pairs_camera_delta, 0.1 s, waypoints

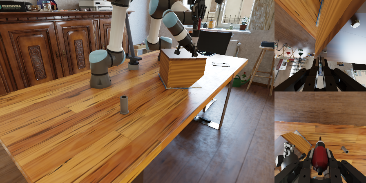R 279 -313 820, 0 90 43, -60 34 -72, 30. L 356 -238 1095, 65 55 52, -35 -38 85, 6. Camera 489, 1 -90 -43

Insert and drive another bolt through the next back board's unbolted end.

R: position x=+0 y=-1 z=-1 grip=-10 | L: position x=-2 y=+2 z=+1 rotation rx=+1.6 ry=+2.0 rz=-4.0 grip=-6
